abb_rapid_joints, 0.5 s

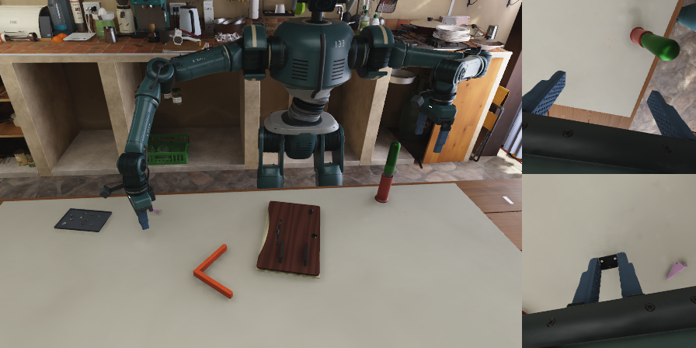R joints 81 68 -120 61 -72 54 52, 421 -578 812, 1 0 -100, -90 -44 -1, 23. L joints 86 71 -78 122 -87 97 -40, 372 299 1048, 0 0 -100, -100 1 0, 108. Torso joints 447. Base. Camera 1274 -316 1543, -83 10 -55, 10 99 2
T_ROB_R: MoveAbsJ [80.5,67.8,-120.5,61.3,-72.4,54.0,52.4], vmax, fine, tool0;
T_ROB_R: g_MoveTo 22.9;
T_ROB_L: MoveAbsJ [85.7,71.3,-78.3,122.0,-87.3,97.2,-39.7], vmax, fine, tool0;
T_ROB_L: g_MoveTo 107.6;
Set_torso [447.4];
Set_base [0.0,0.0,0.0];

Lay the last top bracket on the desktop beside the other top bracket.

T_ROB_R: MoveAbsJ [86.7,73.1,-121.1,88.2,-90.0,55.6,46.4], vmax, fine, tool0;
T_ROB_R: g_MoveTo 17.4;
Set_base [0.2,0.0,0.0];
